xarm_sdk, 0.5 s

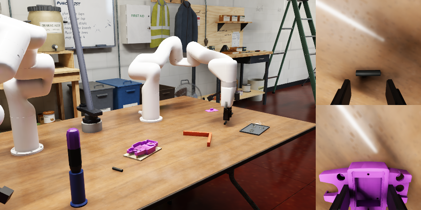R 561 -604 41, 0 0 -100, 77 -64 0, 55. L 391 574 51, 0 1 -100, -46 89 1, 53. Camera 1303 -649 472, -75 62 -24, 64 77 -2
right.set_servo_cartesian([561.4, -604.4, 40.8, -179.9, 0.1, 50.3])
right.set_gripper_position(527)
left.set_servo_cartesian([391.5, 573.9, 50.6, 179.6, 0.3, -152.4])
left.set_gripper_position(506)

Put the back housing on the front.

right.set_servo_cartesian([552.7, -588.2, 76.3, -179.8, 0.1, 59.2])
right.set_gripper_position(434)
left.set_servo_cartesian([391.4, 573.9, 50.6, 179.6, 0.3, -152.4])
